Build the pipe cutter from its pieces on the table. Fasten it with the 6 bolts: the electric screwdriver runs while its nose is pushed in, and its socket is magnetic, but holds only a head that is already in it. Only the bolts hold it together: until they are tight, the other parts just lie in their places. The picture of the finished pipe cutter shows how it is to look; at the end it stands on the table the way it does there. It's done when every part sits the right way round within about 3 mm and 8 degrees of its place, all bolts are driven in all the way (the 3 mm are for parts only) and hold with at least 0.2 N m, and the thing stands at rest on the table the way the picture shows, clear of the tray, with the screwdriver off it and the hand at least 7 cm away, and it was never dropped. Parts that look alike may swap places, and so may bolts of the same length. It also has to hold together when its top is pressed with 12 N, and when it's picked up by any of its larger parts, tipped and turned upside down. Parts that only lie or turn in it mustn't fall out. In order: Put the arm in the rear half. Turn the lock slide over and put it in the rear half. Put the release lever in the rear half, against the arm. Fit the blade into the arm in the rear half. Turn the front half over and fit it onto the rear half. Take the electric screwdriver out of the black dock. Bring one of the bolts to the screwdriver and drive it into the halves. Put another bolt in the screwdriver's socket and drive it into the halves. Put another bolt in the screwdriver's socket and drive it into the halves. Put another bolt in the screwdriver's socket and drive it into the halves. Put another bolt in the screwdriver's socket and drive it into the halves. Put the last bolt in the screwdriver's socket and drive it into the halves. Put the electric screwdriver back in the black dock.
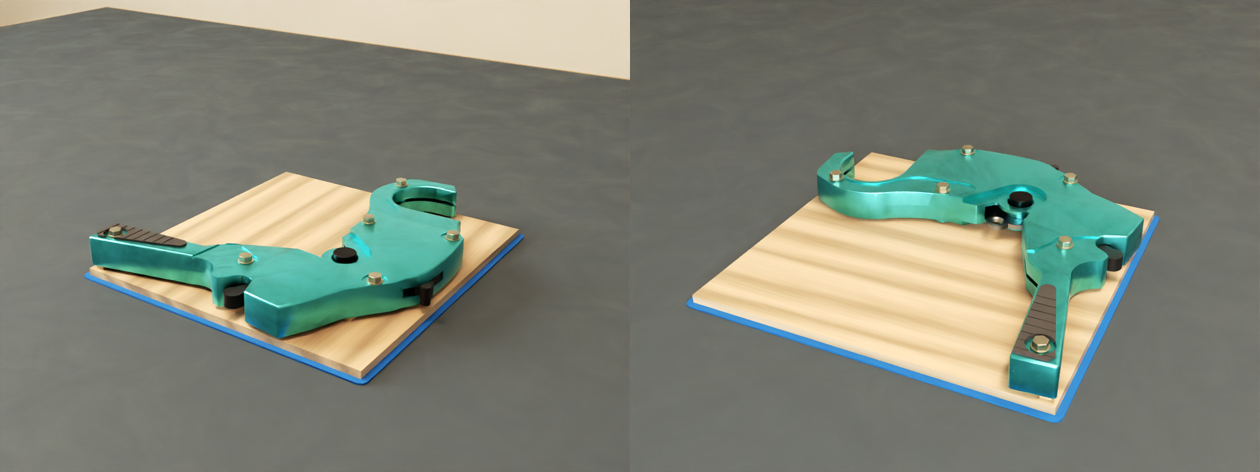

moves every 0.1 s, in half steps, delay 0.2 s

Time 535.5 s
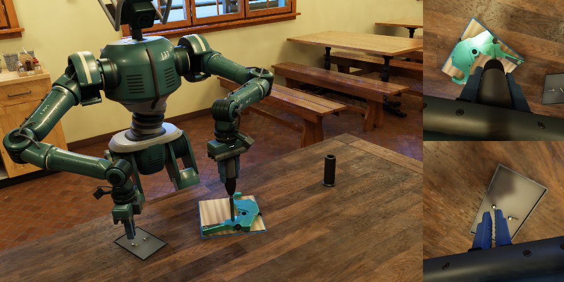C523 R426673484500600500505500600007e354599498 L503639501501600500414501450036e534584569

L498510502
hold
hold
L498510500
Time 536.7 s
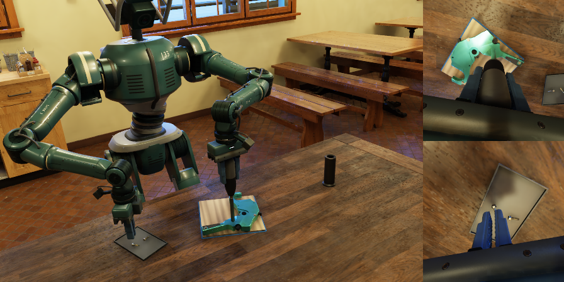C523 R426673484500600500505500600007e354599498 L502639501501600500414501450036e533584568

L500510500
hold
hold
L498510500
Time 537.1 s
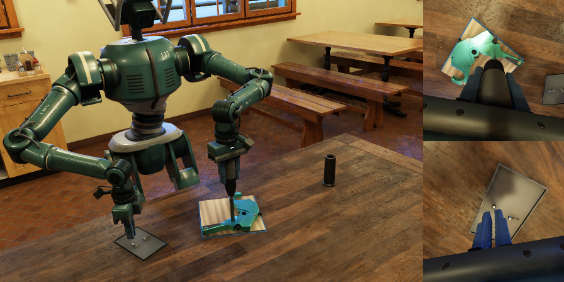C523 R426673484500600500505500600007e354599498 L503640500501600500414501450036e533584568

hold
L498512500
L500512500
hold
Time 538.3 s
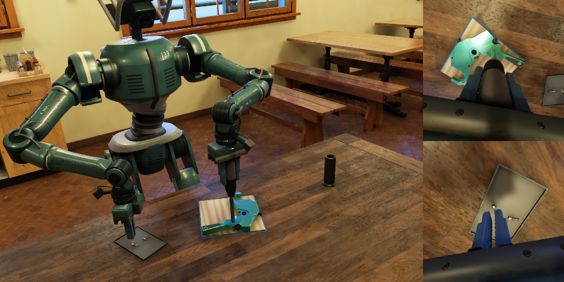C523 R426673484500600500505500600007e354599498 L503640500501600500414501450036e533585568

hold
hold
hold
hold
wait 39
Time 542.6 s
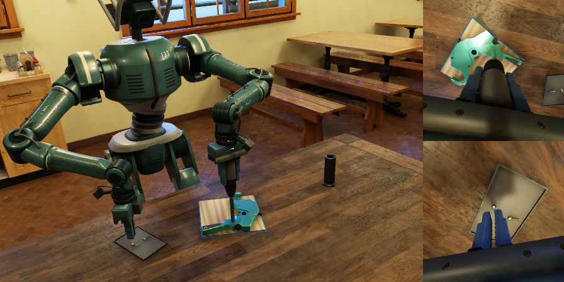C523 R426673484500600500505500600007e354599498 L503640500501600500414501450036e533585568

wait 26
R502506500 L498508500
R508516501 L498498500
R514528500500498500500 L498488500
R516534500500496500500 L500478502
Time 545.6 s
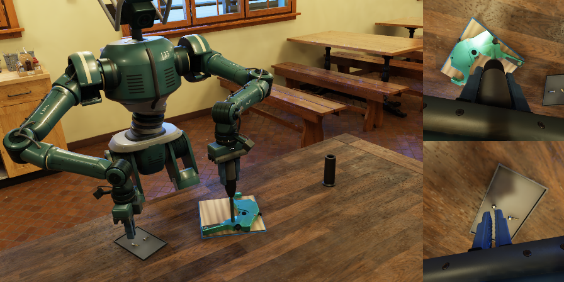C523 R426675484500600500505500600007e355600498 L502640500501600500414501450036e533585568

R512534503 L500466502
R505526505 L498462502
R500518504 L500474502
L500486500
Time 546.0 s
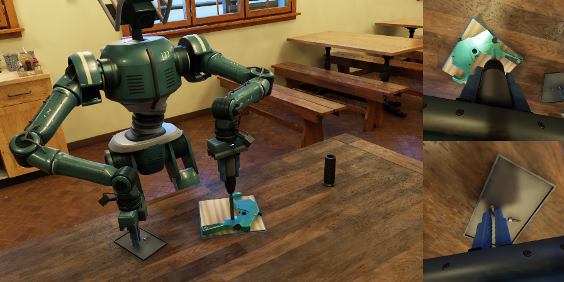C523 R429681484500600500503500600007e359603498 L502634501500600500414500450036e534582569

hold
L500498500
R500500500500500500493
hold
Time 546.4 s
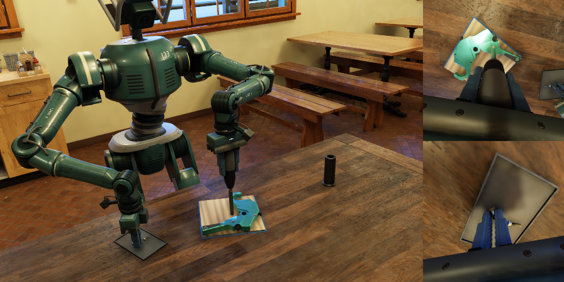C523 R429682484500600500503500600007e359604499 L502633501500600500414500450036e534582569

R500500500
hold
hold
hold
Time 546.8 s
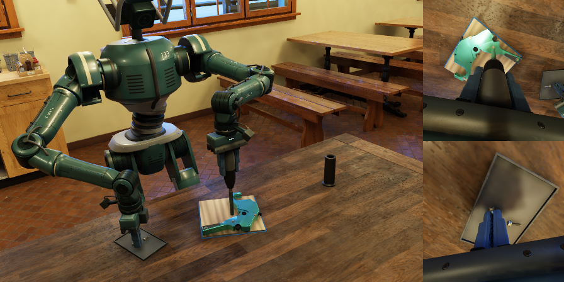C523 R429682484500600500503500600002e359604499 L502633501500600500414500450036e534582569

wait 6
R500496500 L498496502
R500480500 L499488506499500506500
R502460502500504500500 L498478514500500514500
R511450509506520499500 L495468525499500524500
R520452516514536496500 L492460535498500532500
R526466519521550493500 L493456539496500537500e540504550
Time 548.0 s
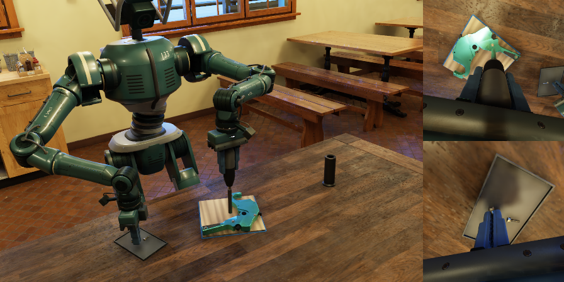C523 R429677485500600500506500600002e358601498 L502630503493600500414494450036e537582572

R533480522523558493500e508502497 L493456541497500539500
R537486524525562493500 L493460539498500536500
R539484523523562493500 L492468533500500530500
R537486524523562493500 L495478523499500522500
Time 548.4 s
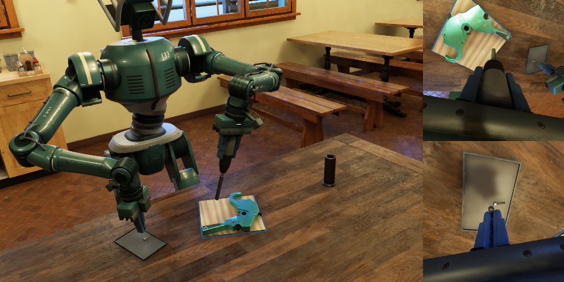C523 R436670489508598516547482586002e359602497 L500621512464593496420467450036e545584583

R535486522523562493500 L496484515500500514500
R537486522525562491500 L499490508
R535488522525562493500
R537488520528560495500
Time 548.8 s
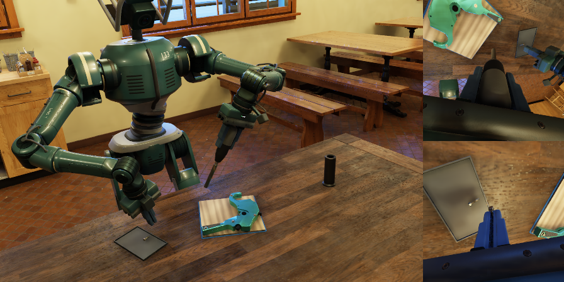C523 R444666494523594526578466553002e359605499 L499617516454589496424458450036e547585587

R541486521530560496500
R539488523532558502500
R537490526537554504500
R535494526543552505500
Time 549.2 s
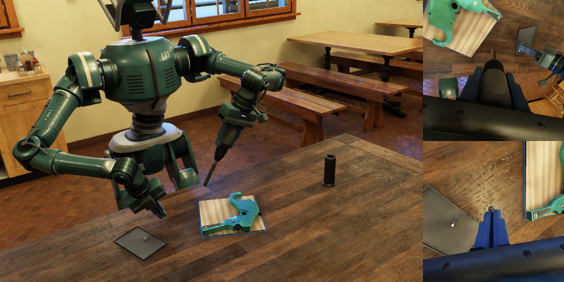C523 R451664498536588532590459513002e359608501 L499617516454589496424459450036e547585587

R533494524545550507500
R535494522545548509500
R535494520545546509500
R537494522547546508500
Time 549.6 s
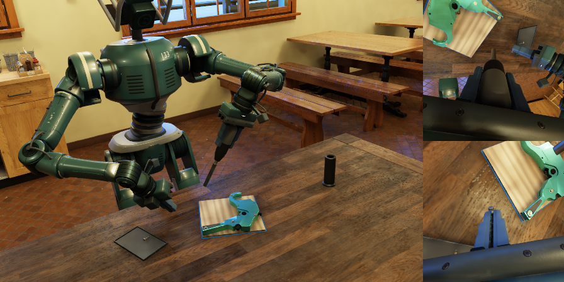C523 R458663503545578542588467466002e362612502 L499617516454589496424459450036e547585587

R535494520547546508500
R537494522547546508500
R535496520545546509500
R535496520543544507500
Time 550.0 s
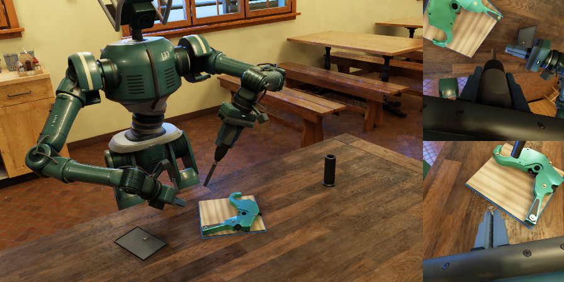C523 R466661508556566550572491431002e365616505 L499617516454589496424459450036e547585587

R530498518539540505500
R528506519525524503500
R522512517510510503500
R513510510
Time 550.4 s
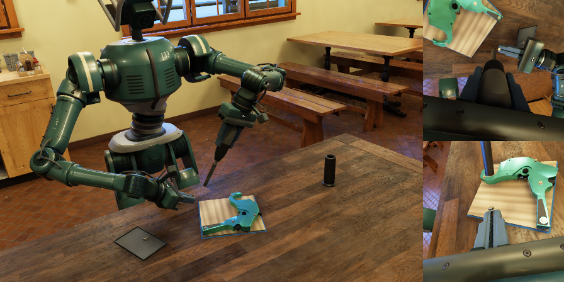C523 R474661512568554549547519414002e365621508 L499617516454589496424459450036e547585587

hold
hold
hold
R500500500
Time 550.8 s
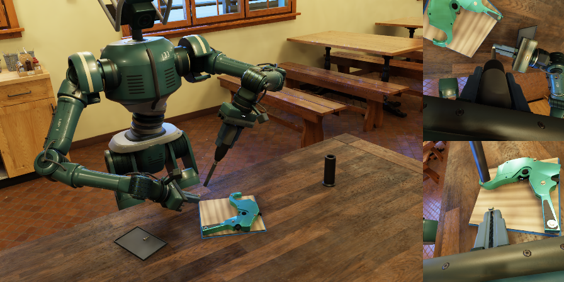C523 R475663514568554549546521414002e367621509 L499617516454589496424459450036e547585587

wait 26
L498500500
L492512499500500502500
L484524500
L480532502
L478532503
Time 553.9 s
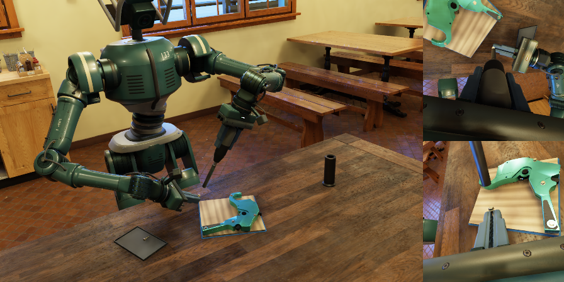C523 R475663514568554549546521414002e367621509 L497621515454588496424458450036e546587587

L484528502
L490516499
hold
hold
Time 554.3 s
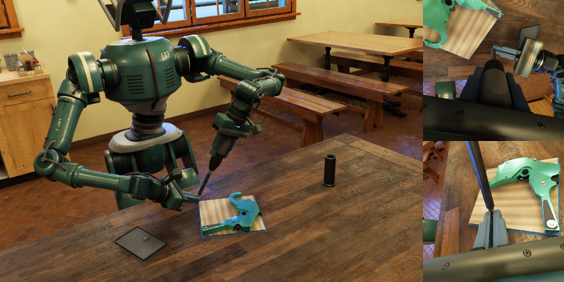C523 R475663514568554549546521414002e367621509 L494626516454589496424458450036e545590587

L500500500
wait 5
L496504500
L494510499
R500496500 L492514499
L492514501
